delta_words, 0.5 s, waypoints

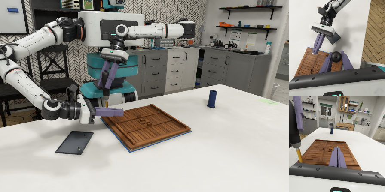R -89 354 742, 88 21 42, 43 2 -90, 2. L -173 272 855, -28 87 -41, -82 0 57, 34. Base. Camera 457, 1 35 94, 100 -3 0

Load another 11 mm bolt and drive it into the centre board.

R right 2 up 1 away 2 tipright 2 close 2 L right 1 down 5 tipaway 0 close 34
